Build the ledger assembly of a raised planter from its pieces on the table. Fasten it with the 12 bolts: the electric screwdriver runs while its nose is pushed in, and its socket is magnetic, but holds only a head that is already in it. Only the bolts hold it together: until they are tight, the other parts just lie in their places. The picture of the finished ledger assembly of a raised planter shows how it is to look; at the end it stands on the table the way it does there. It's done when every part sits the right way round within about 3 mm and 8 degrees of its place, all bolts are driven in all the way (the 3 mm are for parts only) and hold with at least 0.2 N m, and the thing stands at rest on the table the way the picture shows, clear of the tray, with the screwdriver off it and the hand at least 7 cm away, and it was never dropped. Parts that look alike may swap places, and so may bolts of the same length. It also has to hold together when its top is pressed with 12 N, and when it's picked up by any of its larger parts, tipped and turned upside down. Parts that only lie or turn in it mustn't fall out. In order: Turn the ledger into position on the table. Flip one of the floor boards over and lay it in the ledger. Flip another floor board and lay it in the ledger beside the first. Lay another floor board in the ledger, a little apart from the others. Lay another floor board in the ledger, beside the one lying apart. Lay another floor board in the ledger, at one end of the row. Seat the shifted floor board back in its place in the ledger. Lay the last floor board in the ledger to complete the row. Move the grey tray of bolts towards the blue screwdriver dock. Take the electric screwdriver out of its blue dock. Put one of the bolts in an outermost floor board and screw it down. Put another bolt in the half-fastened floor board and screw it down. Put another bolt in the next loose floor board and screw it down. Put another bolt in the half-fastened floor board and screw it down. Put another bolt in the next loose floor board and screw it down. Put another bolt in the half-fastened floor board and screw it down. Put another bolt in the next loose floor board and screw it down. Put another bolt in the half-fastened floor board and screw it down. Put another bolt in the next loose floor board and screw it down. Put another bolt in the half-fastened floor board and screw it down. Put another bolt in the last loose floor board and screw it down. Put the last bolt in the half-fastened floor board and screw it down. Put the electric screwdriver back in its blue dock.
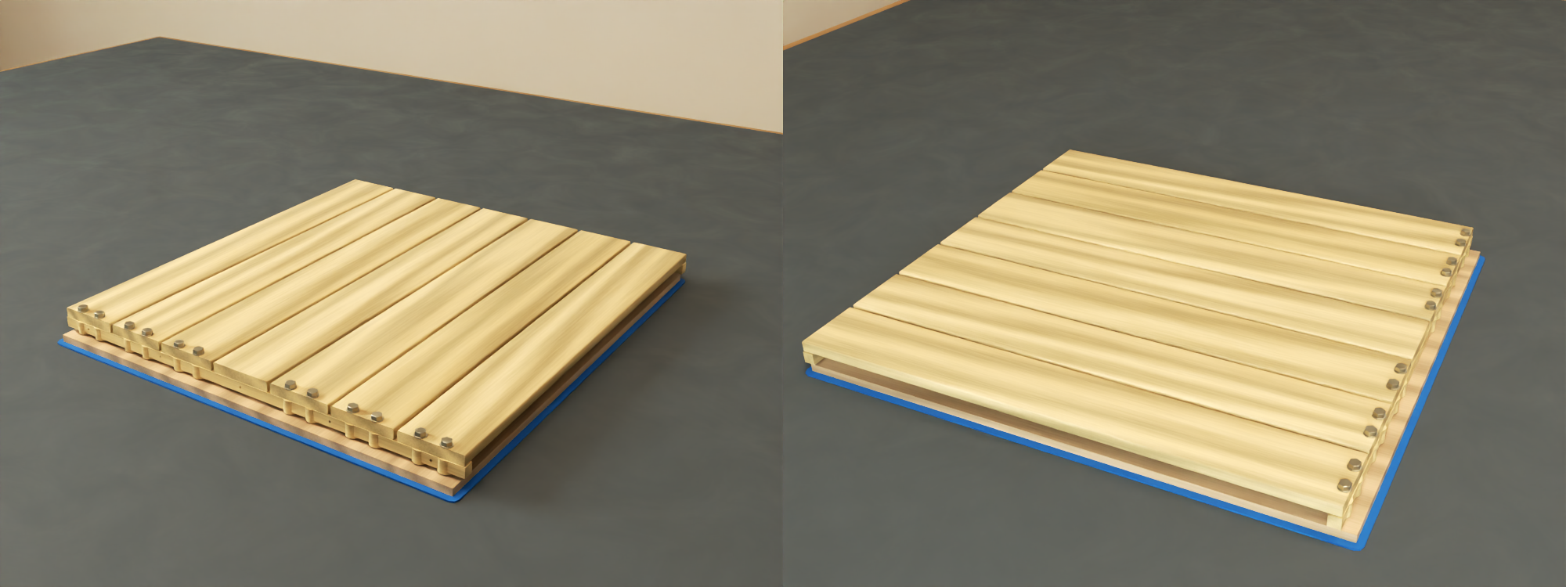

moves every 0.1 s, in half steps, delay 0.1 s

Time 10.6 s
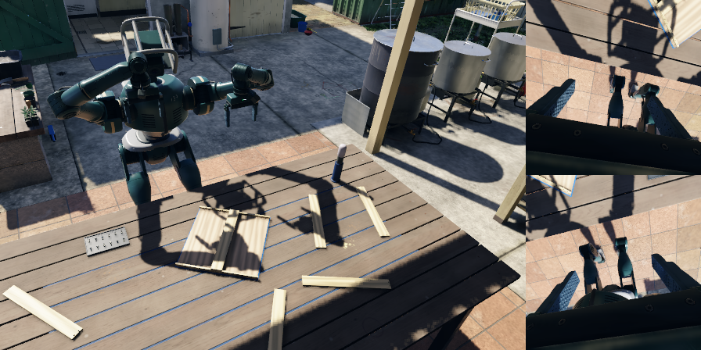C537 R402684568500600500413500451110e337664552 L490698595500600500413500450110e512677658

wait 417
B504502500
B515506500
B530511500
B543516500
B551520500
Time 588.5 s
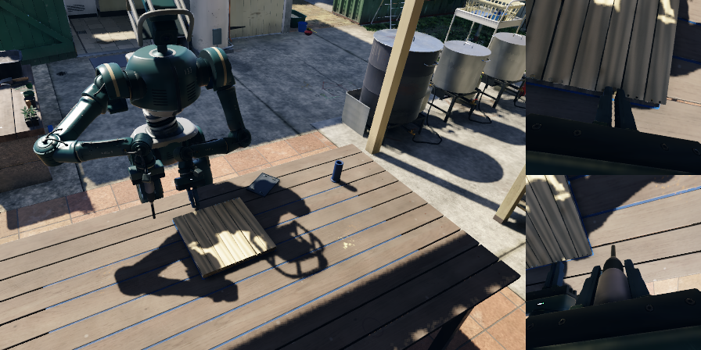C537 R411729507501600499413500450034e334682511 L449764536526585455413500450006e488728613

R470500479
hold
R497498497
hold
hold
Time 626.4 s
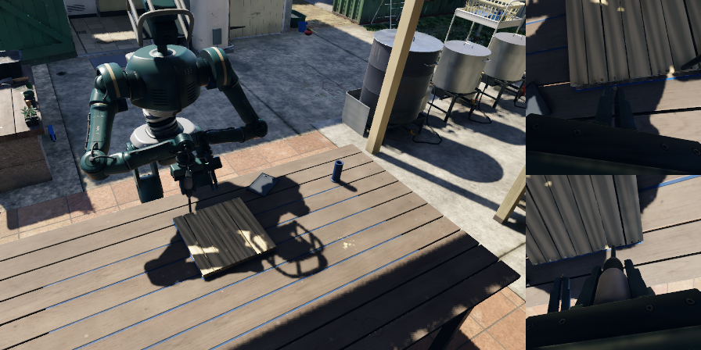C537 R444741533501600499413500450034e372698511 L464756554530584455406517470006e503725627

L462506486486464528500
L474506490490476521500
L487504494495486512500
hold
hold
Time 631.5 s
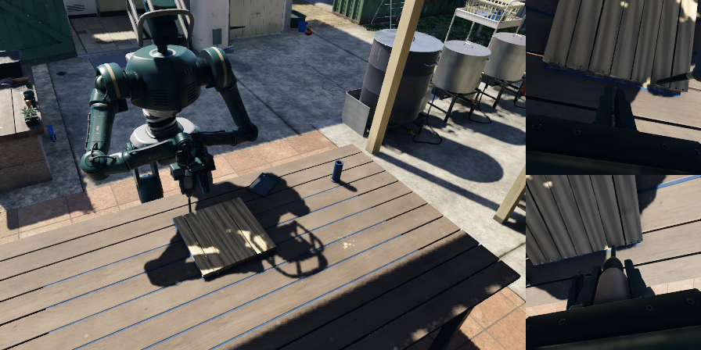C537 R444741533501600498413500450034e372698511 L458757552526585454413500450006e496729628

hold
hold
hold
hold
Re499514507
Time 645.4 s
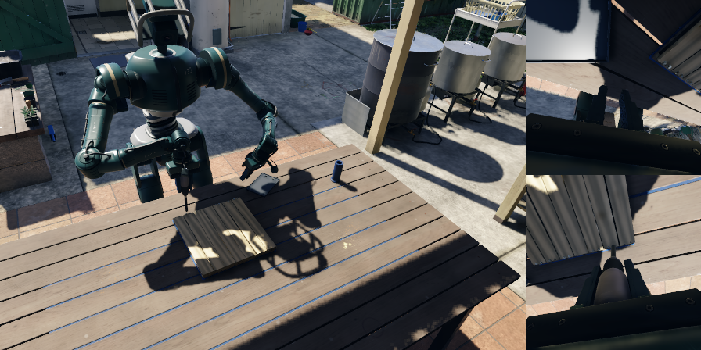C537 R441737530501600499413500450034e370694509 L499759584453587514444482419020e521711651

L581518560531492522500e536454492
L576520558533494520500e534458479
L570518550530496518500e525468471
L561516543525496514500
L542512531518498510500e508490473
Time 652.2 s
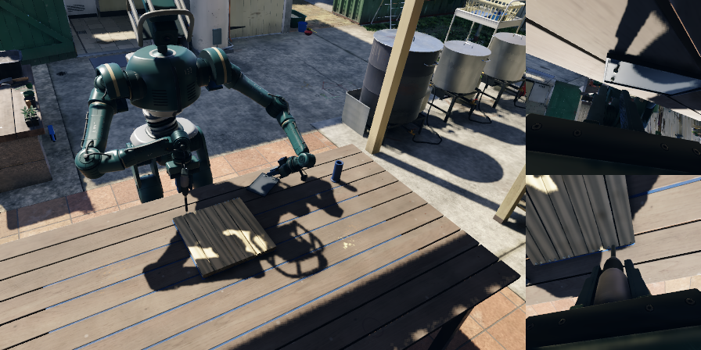C537 R441737530501600499413500450034e370694509 L524766602434565537451501413023e528702643

R495512506 L484510512511500494500
R496512505 L481514515514502493493
R497508503 L483516514511502494500
R499506502 L485516511510500495500
L491512508505500497500
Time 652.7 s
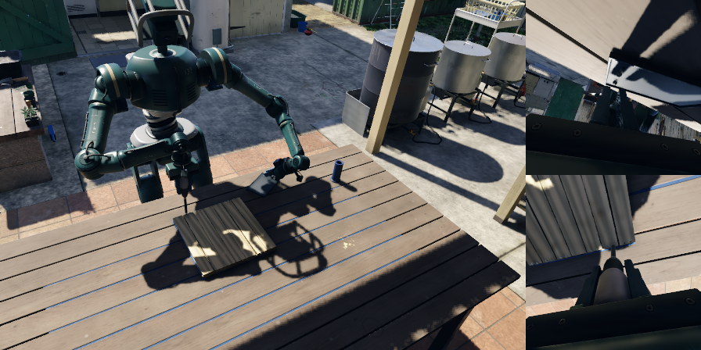C537 R441739531501600499413500450034e369696509 L520769605438565544451511414011e528702643

L495508503
hold
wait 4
R500502500
R500506500
R500510500
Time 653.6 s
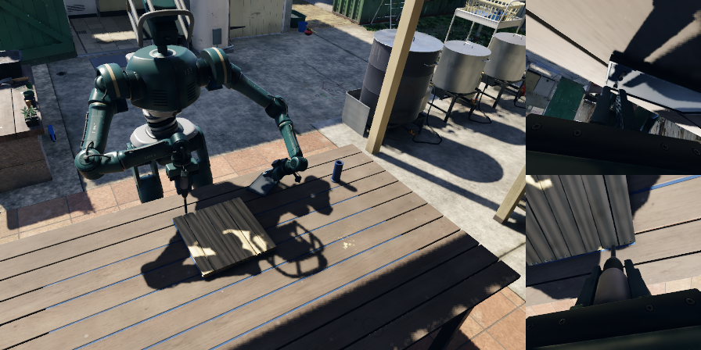C537 R441740531501600499413500450034e369696509 L519771606438564545451513414011e528703643

R500512500
R500512500
hold
hold
hold
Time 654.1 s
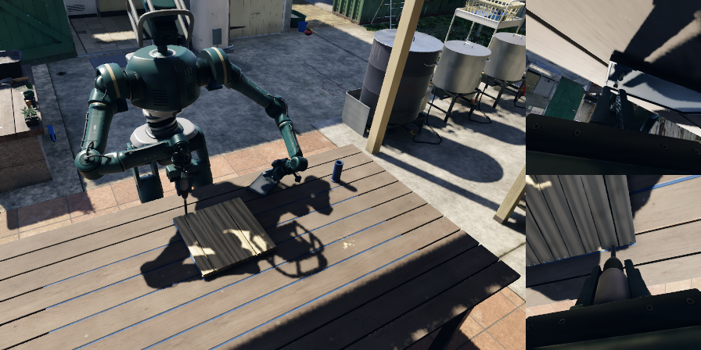C537 R441741531500600499413500450034e369696510 L519771606438564545451513414011e528703643

hold
R498508499
R498510499 L501502498
L501504498
R500508500 L498504499
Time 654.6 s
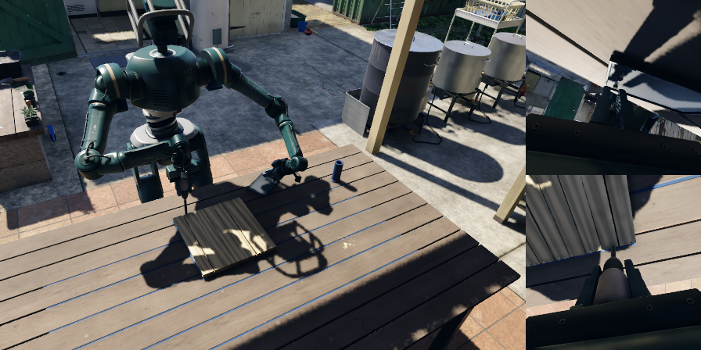C537 R440742531501600499413500450034e368697510 L519771606438564545451513414011e528703643

L498504499
R500508500 L500506500
R500510500
L500500500
hold
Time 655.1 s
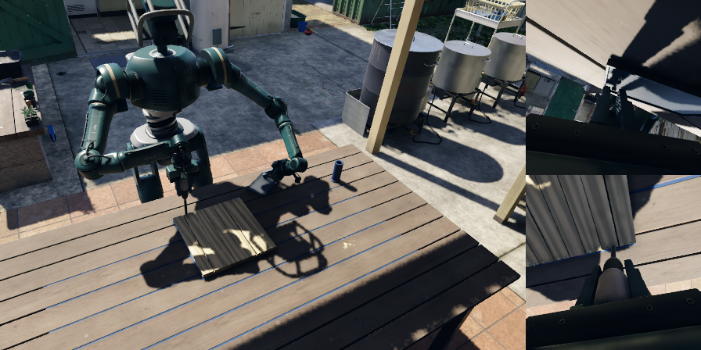C537 R441742531500600499413500450034e368697510 L519772605438564545451513414011e527703643

hold
hold
hold
hold
hold
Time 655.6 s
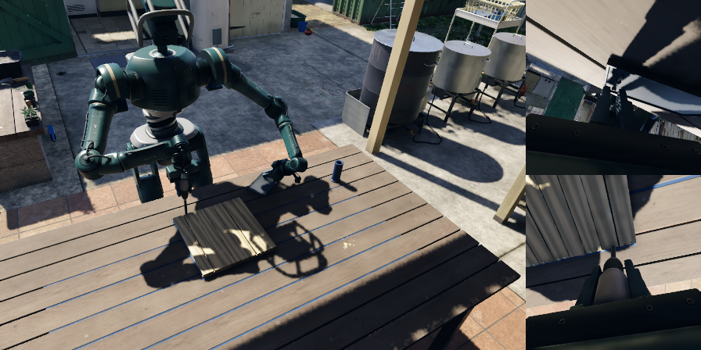C537 R441742531500600499413500450034e369697510 L519772605438564545451513414011e527703643

hold
hold
R500510500 L500500500500500500489
hold
hold
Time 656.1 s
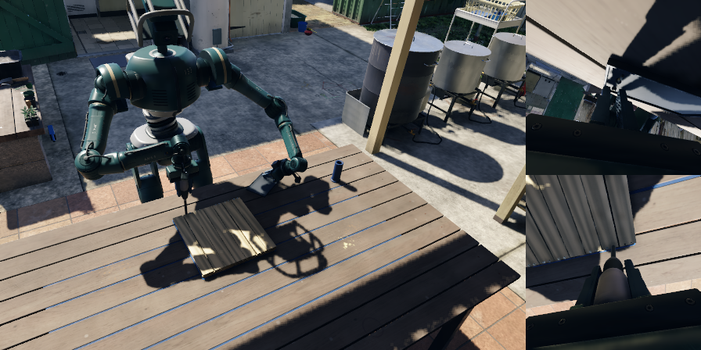C537 R441742531500600499413500450034e368697510 L519771605438564545451513414008e528703643

hold
hold
R498510499
hold
L501496498
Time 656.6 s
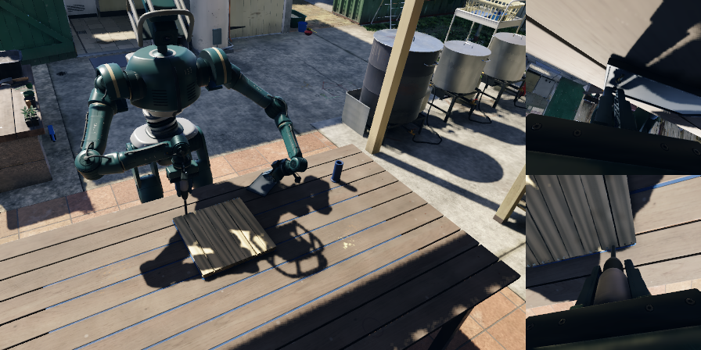C537 R440742531501600499413500450034e368697510 L519771605438564545451513414006e528703643

R500508500 L501488498
L501476498e512482508
R500510500 L495466496498500499500
L486458488493502496500
L473456476484504491500e512472529
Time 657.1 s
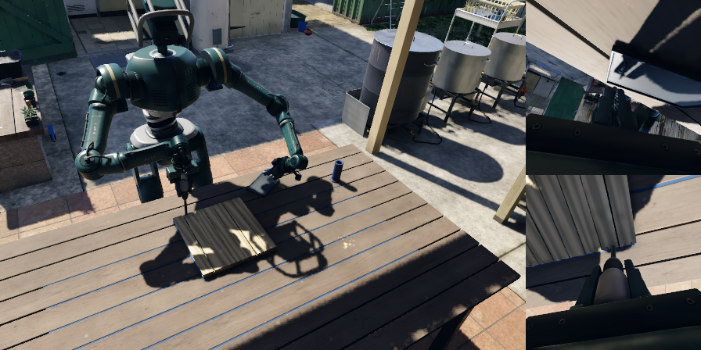C537 R441743531500600499413500450034e368697510 L518766605439566544451513414006e530699646

L458460466474506488500
L443468453466508484500
R498510499 L432478444462508480500
L426484436457510476500
L425488437457512473500
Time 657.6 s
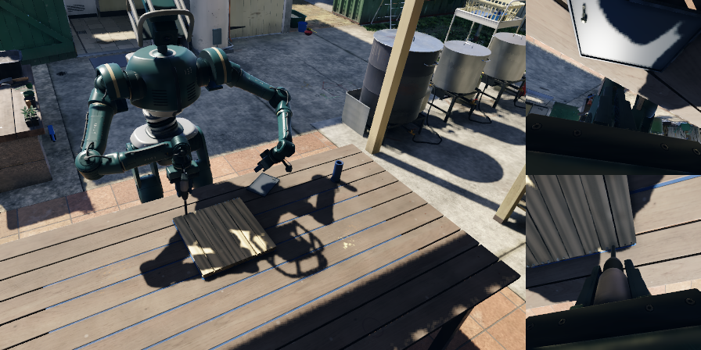C537 R441743531500600499413500450034e368697510 L507758595451581530447499416006e531695651

L426492436458514472500
R500510500 L425494434458516469500
L423496433459516467500
L425496434462516467500
R500508500501502498500 L426498436464516466500
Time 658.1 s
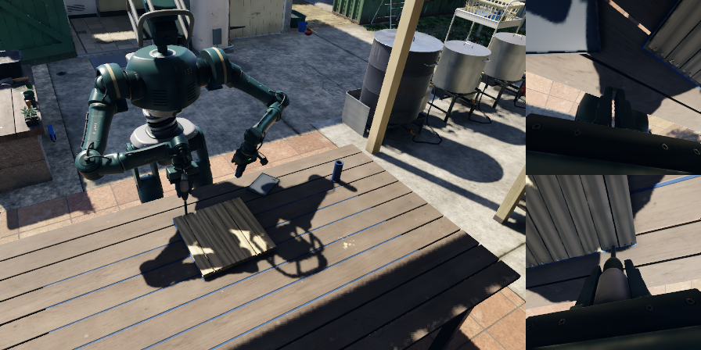C537 R441743531500600499414500450034e368697510 L487755579477597501433485427006e529700647

R500510500 L427500434463516463500
L427502434465516461500e456546419
R500510500 L427504434468516461500
L430506437470514461500
L438506446474512466500
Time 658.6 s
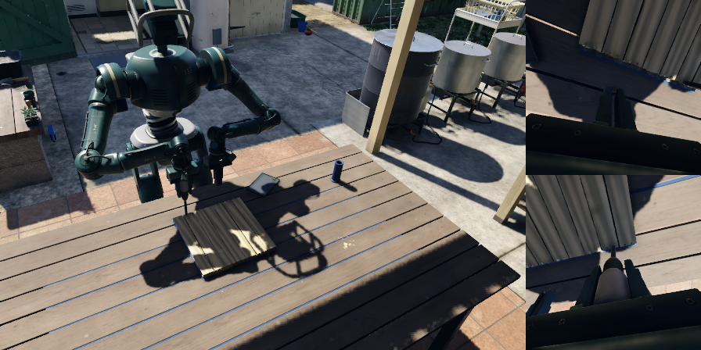C537 R441743531500600499413500450034e368697510 L465756560510594469418490444006e515714623

L447504454478510470500
L465502470486508480500
L479502482492504488500e479504469
L492502491497502495500
hold
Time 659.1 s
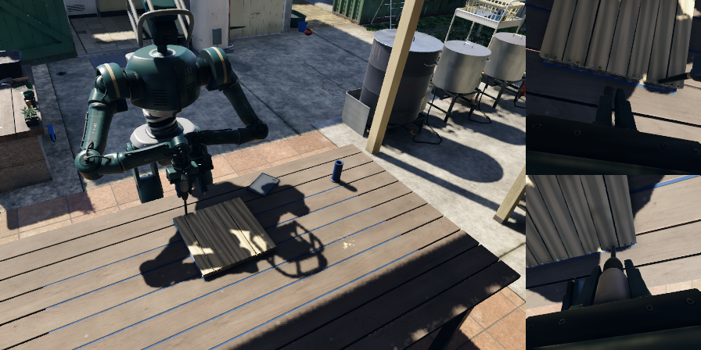C537 R441743531500600499413500450034e368697510 L455757552525585455413499450006e507718613

hold
hold
hold
R498502499
R497494497
R488482492 L492502493
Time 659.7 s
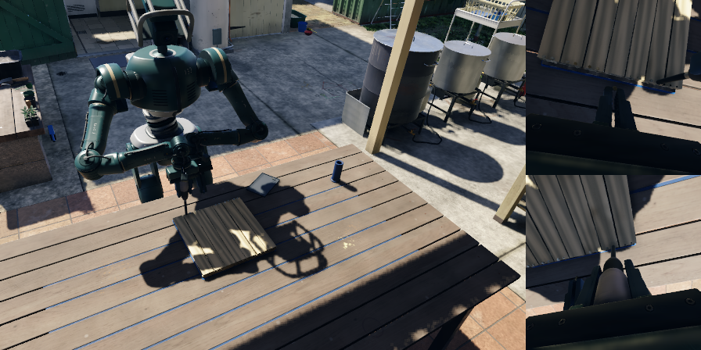C537 R440743530501600499413500450034e368697510 L455757552526585454413500450006e506718612

R478472483 L485502484
R458460469 L469502468
R448458463 L457506455
R436464455 L445512439
R430470450 L438518431e434502445
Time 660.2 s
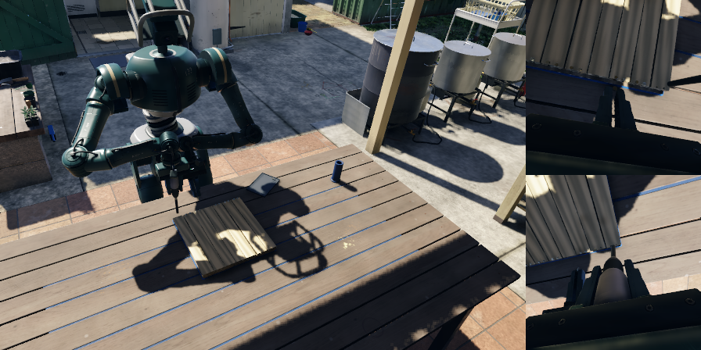C537 R431735524501600499413501450034e360693508 L448758544526585455413500450006e500719607

R425478446 L440522435
R424482444 L448522444
R424486444 L462518459
R424488444 L474512472
R424490444 L486508485
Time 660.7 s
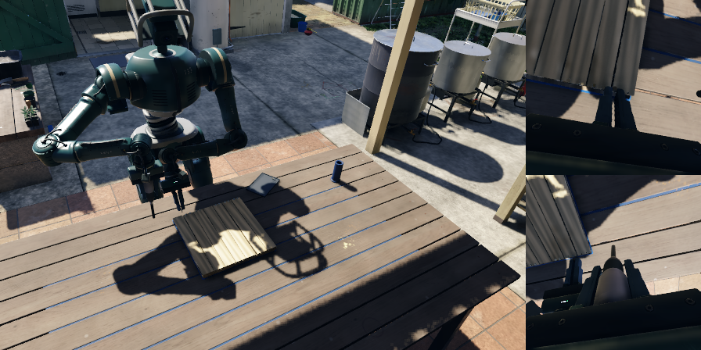C537 R410730508501600500413501450034e334683512 L435763529526585454413500450006e483720595

R424492444
R431496448
R442500457
R457500468
R470500479
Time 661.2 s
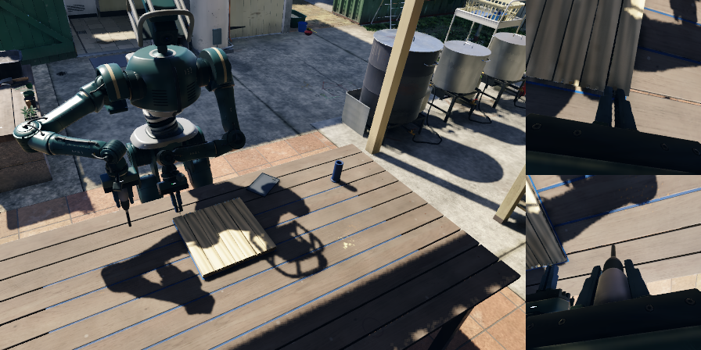C537 R393729496501600500413501450034e320676518 L434764528526585454413500450006e482720595

R485500490
hold
hold
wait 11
L500502500
L499508502
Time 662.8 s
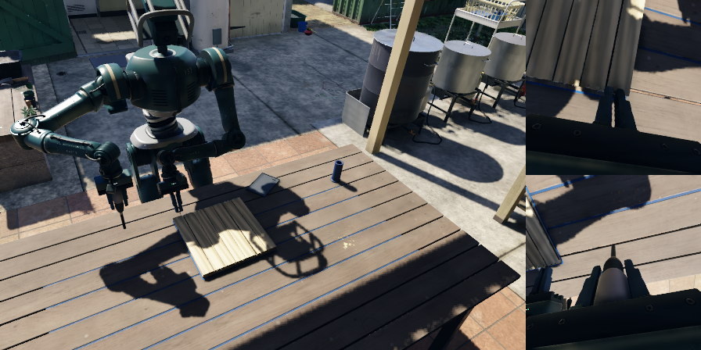C537 R392729495501600499413500450034e319675519 L434764528526585454413500450006e482720595

L496512502
L495512503
L496508502
L499504502
hold
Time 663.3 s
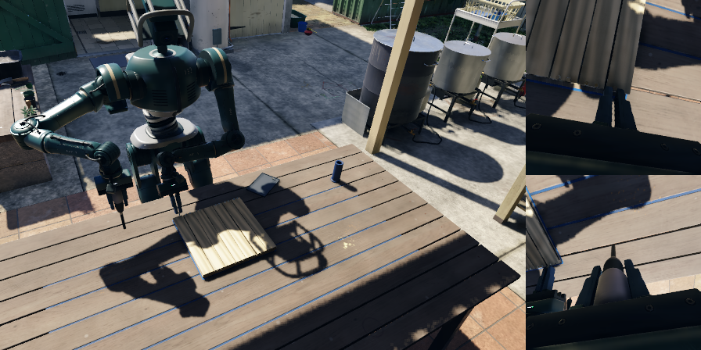C537 R392729495501600499413500450034e319675519 L433766529526585454413500450006e481720596

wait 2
L501502498
L501504498e502496494
L501506498
L500506500
L499506502
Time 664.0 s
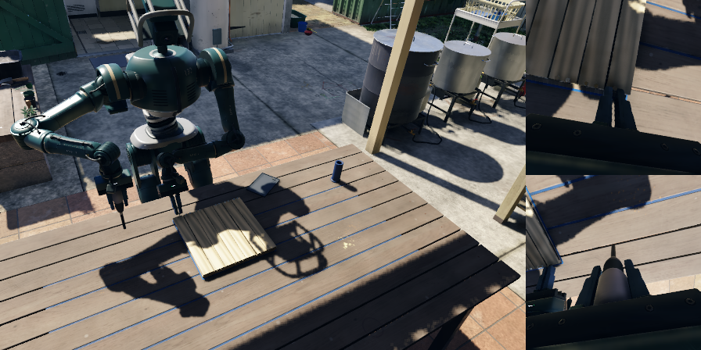C537 R392729495501600499413500450034e319675519 L433767528526585454413500450006e482720595

L500500500
hold
L500500500
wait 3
L499500502
L497500503
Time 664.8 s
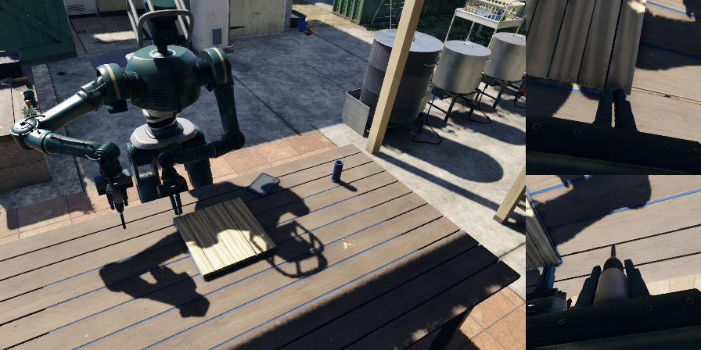C537 R392729495501600499413500450034e319675519 L433767528526585454413500450006e482720595

L497502503
L497502500
L498502499
L501502498
hold
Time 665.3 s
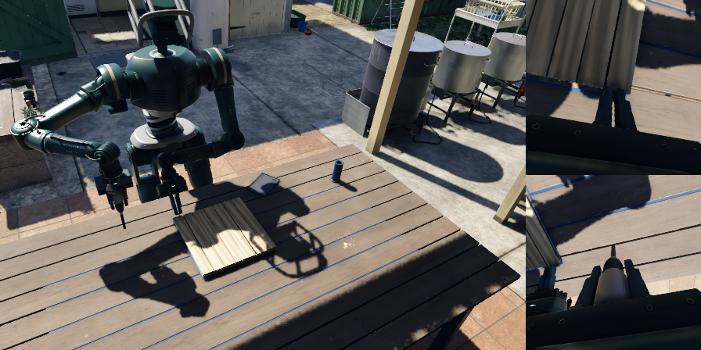C537 R392729495501600499413500450034e319675519 L433767529526585454413500450006e481720595

L503502503
L500502503
L499502502
L498502499
L500502497
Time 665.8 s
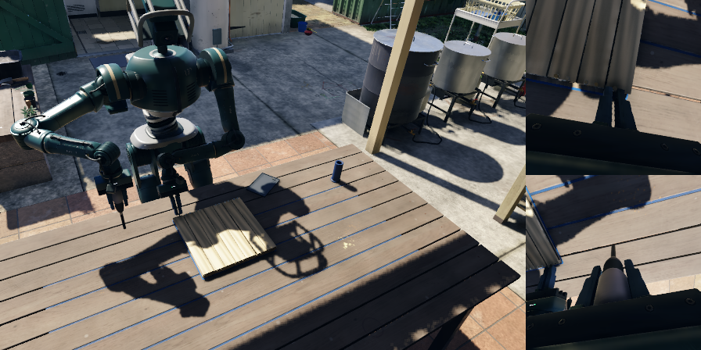C537 R392729495501600499413500450034e319675519 L433768529526585454413500450006e482720595

L501502498
hold
L502502501
hold
hold
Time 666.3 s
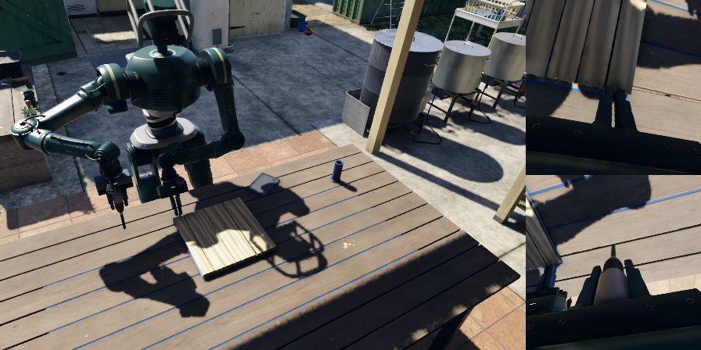C537 R392729495501600499413500450034e319675519 L433768529526585454413500450006e482720595

hold
hold
hold
hold
L502502501
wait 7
L500500500500500500515
L500500500500500500505
hold
